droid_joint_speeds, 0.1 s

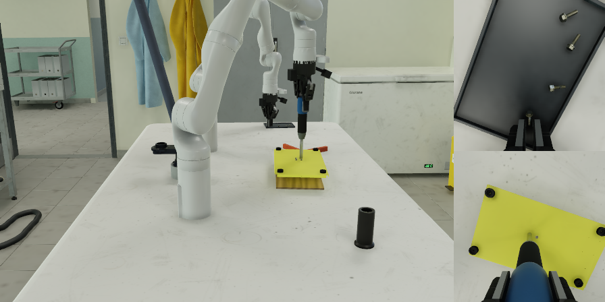R joints 40 27 -6 82 3 71 -32, 410 12 1012, 0 1 -100, 24 -97 -1, 37. L joints -45 46 15 95 -16 41 40, 357 737 791, 0 0 -100, 47 -88 0, 6. Camera 166 -1569 1303, -1 96 -28, 100 1 -1

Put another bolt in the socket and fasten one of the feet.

[0.00, 0.00, 0.00, 0.00, 0.00, 0.00, 0.00, 1.00, 0.01, 0.03, 0.00, -0.04, 0.00, 0.01, -0.02, 0.90]
